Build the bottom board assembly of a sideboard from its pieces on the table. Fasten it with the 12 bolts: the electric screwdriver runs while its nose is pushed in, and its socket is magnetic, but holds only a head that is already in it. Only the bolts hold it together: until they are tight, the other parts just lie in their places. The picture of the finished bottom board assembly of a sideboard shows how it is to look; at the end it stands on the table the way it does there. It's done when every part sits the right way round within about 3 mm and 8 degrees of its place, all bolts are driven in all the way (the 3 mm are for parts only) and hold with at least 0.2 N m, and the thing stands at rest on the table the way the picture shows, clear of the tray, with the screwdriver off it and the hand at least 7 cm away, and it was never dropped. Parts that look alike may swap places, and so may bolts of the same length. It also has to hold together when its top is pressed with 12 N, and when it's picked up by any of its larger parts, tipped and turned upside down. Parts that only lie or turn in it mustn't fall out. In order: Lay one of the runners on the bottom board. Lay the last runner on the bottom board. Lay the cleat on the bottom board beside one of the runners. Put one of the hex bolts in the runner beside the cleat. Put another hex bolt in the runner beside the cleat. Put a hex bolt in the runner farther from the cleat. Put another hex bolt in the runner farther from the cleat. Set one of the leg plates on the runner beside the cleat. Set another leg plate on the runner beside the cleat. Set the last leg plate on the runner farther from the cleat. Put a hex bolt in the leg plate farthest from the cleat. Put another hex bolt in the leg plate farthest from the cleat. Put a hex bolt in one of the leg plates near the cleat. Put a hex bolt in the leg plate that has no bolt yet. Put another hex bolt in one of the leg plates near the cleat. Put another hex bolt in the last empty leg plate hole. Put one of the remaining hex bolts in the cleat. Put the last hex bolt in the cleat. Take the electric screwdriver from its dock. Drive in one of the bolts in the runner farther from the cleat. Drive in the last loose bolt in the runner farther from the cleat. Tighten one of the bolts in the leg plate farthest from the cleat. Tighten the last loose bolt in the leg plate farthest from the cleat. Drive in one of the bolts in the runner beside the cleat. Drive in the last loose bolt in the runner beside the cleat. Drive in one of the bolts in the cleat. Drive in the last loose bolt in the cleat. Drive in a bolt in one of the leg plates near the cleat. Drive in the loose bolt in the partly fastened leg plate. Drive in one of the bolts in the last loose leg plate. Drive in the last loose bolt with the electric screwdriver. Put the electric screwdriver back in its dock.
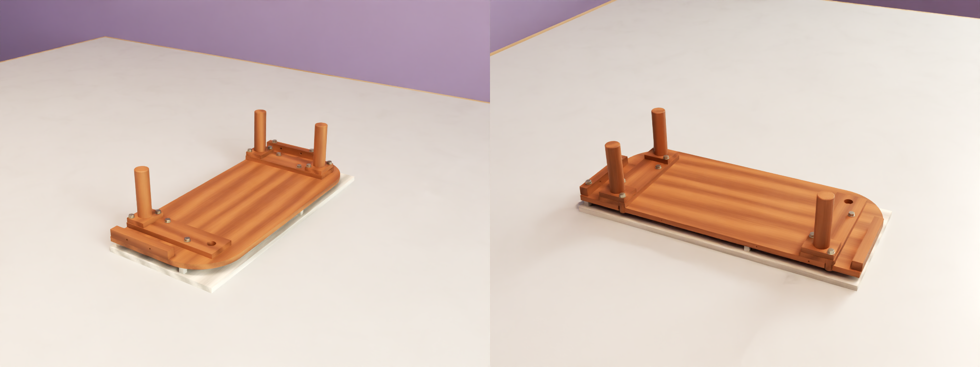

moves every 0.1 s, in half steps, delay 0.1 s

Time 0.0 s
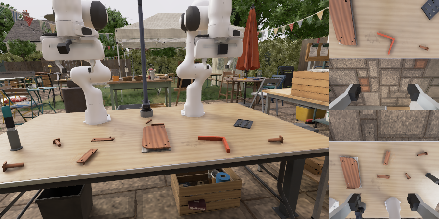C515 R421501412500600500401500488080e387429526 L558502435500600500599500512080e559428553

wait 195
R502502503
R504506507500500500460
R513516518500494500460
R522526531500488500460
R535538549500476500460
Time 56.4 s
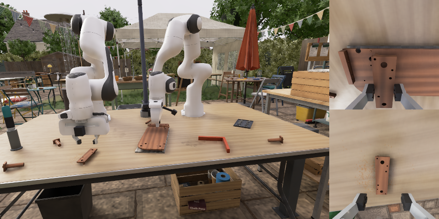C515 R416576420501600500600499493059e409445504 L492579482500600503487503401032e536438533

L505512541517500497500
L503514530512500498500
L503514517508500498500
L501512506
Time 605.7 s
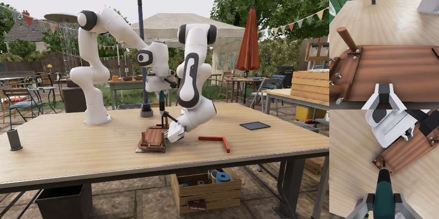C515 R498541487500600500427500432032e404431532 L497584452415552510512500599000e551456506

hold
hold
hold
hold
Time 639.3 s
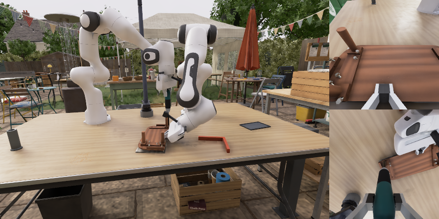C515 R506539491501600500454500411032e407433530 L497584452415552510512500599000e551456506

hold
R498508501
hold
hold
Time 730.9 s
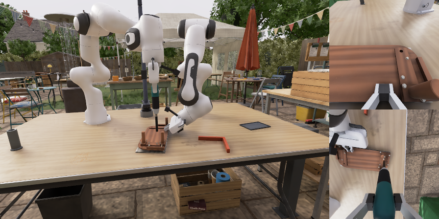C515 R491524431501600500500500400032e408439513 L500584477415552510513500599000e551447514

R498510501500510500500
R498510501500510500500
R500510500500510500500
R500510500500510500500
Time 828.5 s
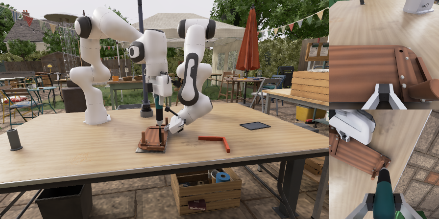C515 R494537430501600501539500408032e412444507 L500584478415552510513500599000e551447514

R500498500500502500500
R500498500500506500500
R500496500500516500500
R500496500500528500500
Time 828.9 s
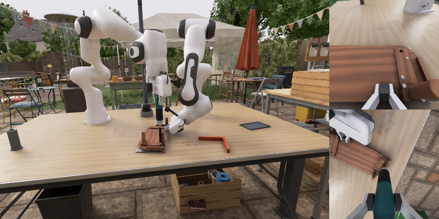C515 R494537430502600500536500407032e412444507 L500584478415552510513500599000e551447514

R500496500500534500500
R500498500500536500500
R500498500500536500500
R500498500500536500500
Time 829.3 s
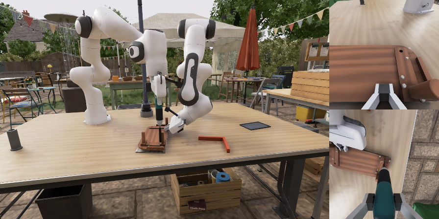C515 R494537430502600500512500401032e412444508 L500584478415552510513500599000e551447514

R500498500500534500500
R500498500500534500500
R500498500500536500500
R502496499500534500500
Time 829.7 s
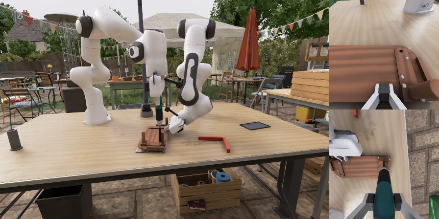C515 R494537430502600500485500401032e413444508 L500584478415552510513500599000e551447514

R500498500500522500500
R499500498500510500500
hold
R500500500
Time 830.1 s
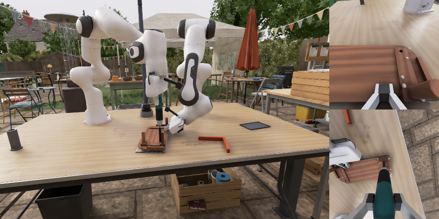C515 R494537430502600500472500404032e413444509 L500584478415552510513500599000e551447514

hold
R500500500
R500502500
R500502500500502500500
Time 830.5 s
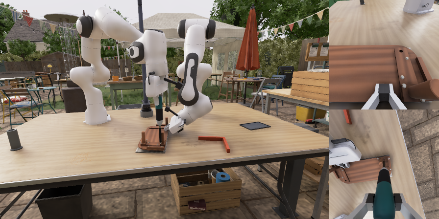C515 R494537430502600500472500404032e413444509 L500584478415552510513500599000e551447514

hold
hold
hold
hold
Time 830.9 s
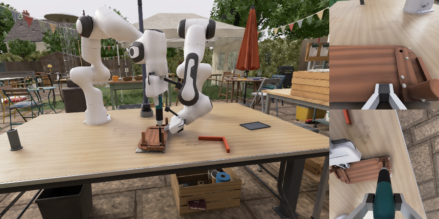C515 R494537430502600500471500404032e413444509 L500584478415552510513500599000e551447514

hold
hold
hold
hold
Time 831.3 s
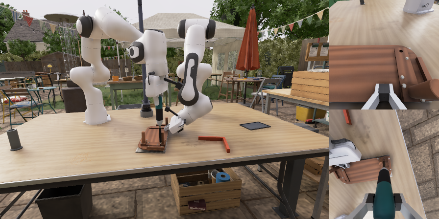C515 R494537430502600500471500404032e413444509 L500584478415552510513500599000e551447514

hold
R500500500
hold
hold
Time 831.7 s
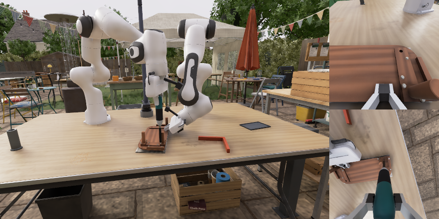C515 R494537430502600500471500404032e413444509 L500584478415552510513500599000e551447514

R500498500
R502496499
R502492499
R499484498500498500500
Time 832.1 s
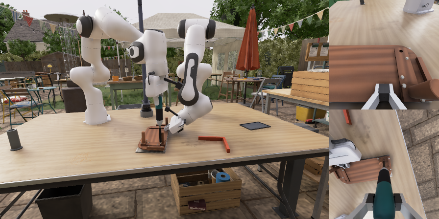C515 R494536430502600500471500404032e413444509 L500584478415552510513500599000e551447514

R498474497500496500500
R497462495500488500500
R497456495500480500500
R497454495500472500500
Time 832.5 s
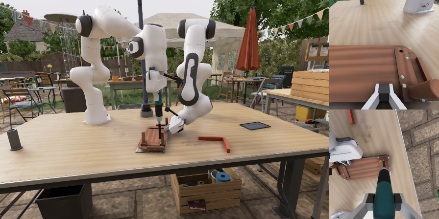C515 R494531429502600500477500403032e412443510 L500584478415552510513500599000e551447514

R499456498500468500500
R502462499500468500500
R499472498500472500500
R497488499501482502500
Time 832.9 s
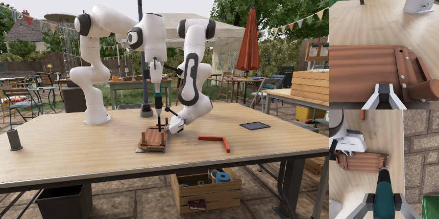C515 R493522429502600500499500400032e410441511 L500584478415552510513500599000e551447514

R500500500500492500500
hold
hold
hold
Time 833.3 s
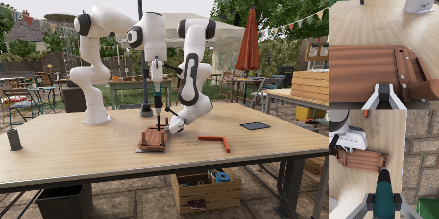C515 R493522429501600500505500400032e410441511 L500584478415552510513500599000e551447514

hold
hold
hold
hold
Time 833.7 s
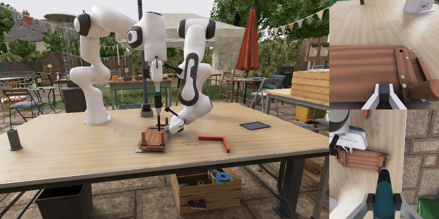C515 R493522429501600500505500400032e410441511 L500584478415552510513500599000e551447514

hold
hold
hold
hold
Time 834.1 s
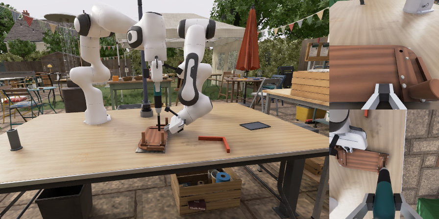C515 R493522429501600500505500400032e410441511 L500584478415552510513500599000e551447514

hold
hold
hold
hold
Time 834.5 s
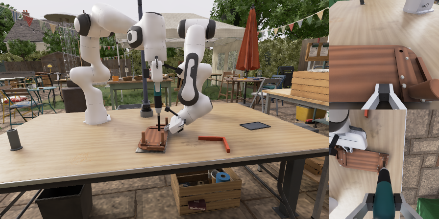C515 R493522429501600500505500400032e410441511 L500584478415552510513500599000e551447514

hold
hold
R500502500500502500500
R499506503500506500500
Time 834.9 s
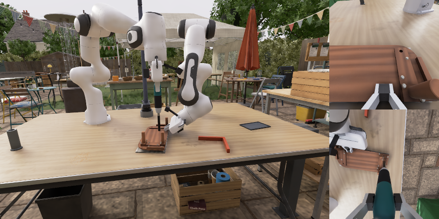C515 R493522429501600500505500400032e410441511 L500584478415552510513500599000e551447514

R499510503500510500500
R500510500500512500500
R500510500500512500500
R500512500500512500500
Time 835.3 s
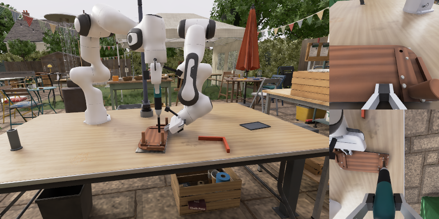C515 R493525429501600500498500400032e410441511 L500584478415552510513500599000e551447514

R500510500500512500500
R498510501500512500500
R498510501500512500500
R500512500500512500500
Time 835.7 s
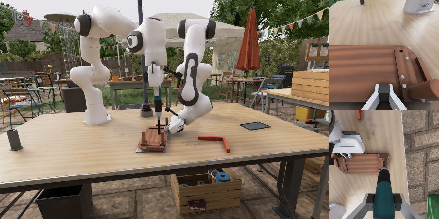C515 R493527429502600500489500401032e411442510 L500584478415552510513500599000e551447514

R500512500500512500500
R500510500500512500500
R502508499500510500500
R502510499500510500500
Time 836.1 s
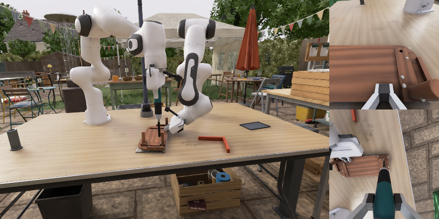C515 R493530429501600500480500402032e411442510 L500584478415552510513500599000e551447514

R503512501500510500500
R501510502500508500500
R501510502500506500500
R501510502500506500500
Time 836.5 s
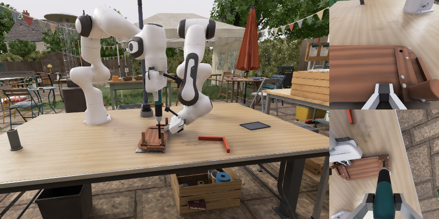C515 R493532429501600500474500404032e412443509 L500584478415552510513500599000e551447514

R504512503500504500500
R504512503
R504510503
R503508501
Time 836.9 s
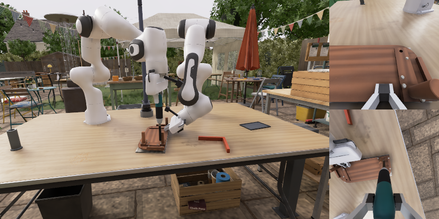C515 R494535430501600500471500404032e413443509 L500584478415552510513500599000e551447514

R503504501
R500502500
R500502500
hold
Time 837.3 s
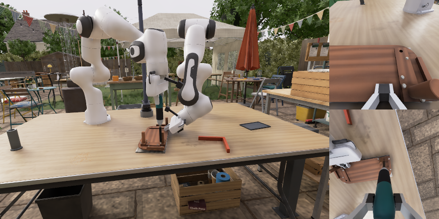C515 R494536430501600500471500404032e413444509 L500584478415552510513500599000e551447514

R502500499
hold
hold
hold
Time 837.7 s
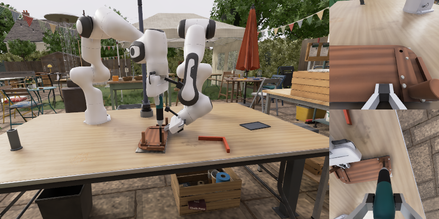C515 R495536430501600500471500404032e413444508 L500584478415552510513500599000e551447514

R498500501
R497500502
R498500501500502500500
hold
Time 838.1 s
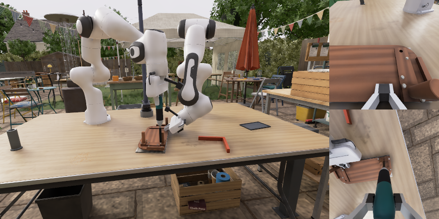C515 R494537430501600500471500404032e413444509 L500584478415552510513500599000e551447514

hold
hold
hold
R499498498
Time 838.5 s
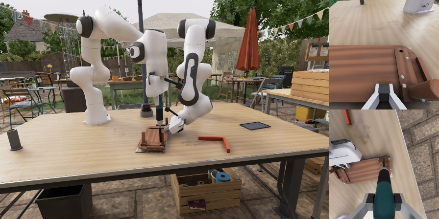C515 R494537430501600500471500404032e413444509 L500584478415552510513500599000e551447514

hold
hold
R500500500
hold
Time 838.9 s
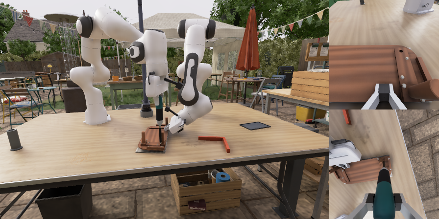C515 R494537430501600500471500404032e413444509 L500584478415552510513500599000e551447514

hold
hold
hold
hold
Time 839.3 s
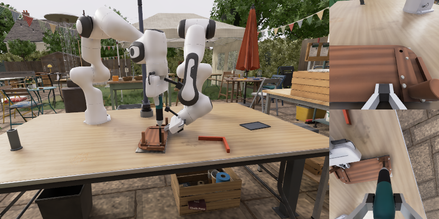C515 R494537430501600500471500404032e413444509 L500584478415552510513500599000e551447514

hold
hold
hold
hold
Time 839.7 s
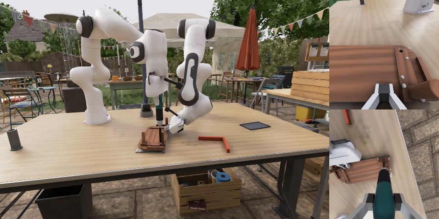C515 R494537430501600500471500404032e413444509 L500584478415552510513500599000e551447514

hold
hold
hold
hold
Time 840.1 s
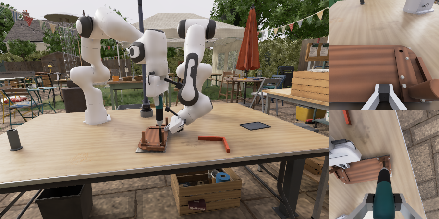C515 R494537430501600500471500404032e413444509 L500584478415552510513500599000e551447514

hold
R500498500500498500500
R500498500500494500500
R499498498500488500500
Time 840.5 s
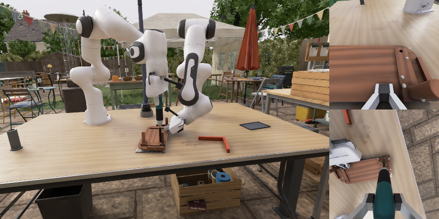C515 R494537430501600500472500404032e413444509 L500584478415552510513500599000e551447514

R499498498500478500500
R500498500500468500500
R503498501500464500500
R503498501500464500500e504500503
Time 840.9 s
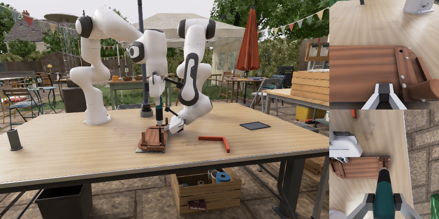C515 R494537430501600500490500401032e413444508 L500584478415552510513500599000e551447514

R500498500500464500500
R498498501500464500500
R498498501500464500500
R500498500500464500500
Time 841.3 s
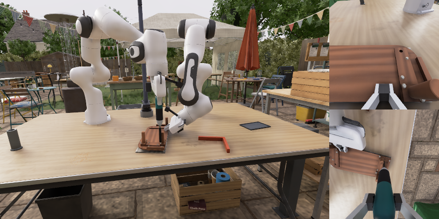C515 R494536430501600500517500401032e413444508 L500584478415552510513500599000e551447514

R500498500500466500500
R500500500500472500500
R498500501
R497502499500496500500
